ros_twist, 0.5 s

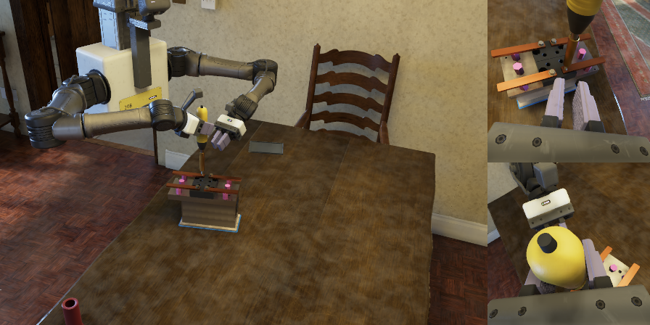R 533 -109 335, 15 87 -47, 98 -17 0, 35. L 522 -31 237, 7 -87 -48, -100 -8 0, 15. Base. Camera 1515 -1132 1046, -54 67 -51, 77 64 4

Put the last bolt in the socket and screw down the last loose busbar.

right_twist: {linear: {x: -0.001, y: 0.001, z: -0.010}, angular: {x: 0.00, y: 0.00, z: 0.00}}
right_gripper: {position: 0.020}
left_twist: {linear: {x: 0.000, y: 0.000, z: 0.000}, angular: {x: 0.00, y: 0.00, z: 0.00}}
left_gripper: {position: 0.015}
cmd_vel: {linear: {x: 0.000, y: 0.000}, angular: {z: 0.000}}
